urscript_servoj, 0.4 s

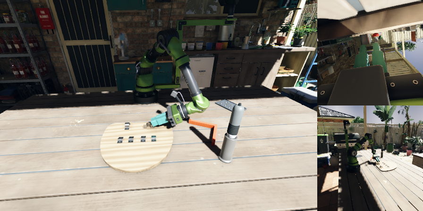R joints -25 52 11 99 -91 113 -56, 354 42 49, -5 -92 -38, 100 -6 0, 12. Camera 906 29 422, -88 5 -47, 7 100 -2
servoj([-0.4360, 0.9144, 0.1952, 1.7201, -1.5841, 1.9715, -0.9780])
rq_move(221)

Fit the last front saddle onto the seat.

servoj([-0.2368, 0.7942, 0.3022, 1.7078, -1.3423, 1.8665, -0.9099])
rq_move(120)
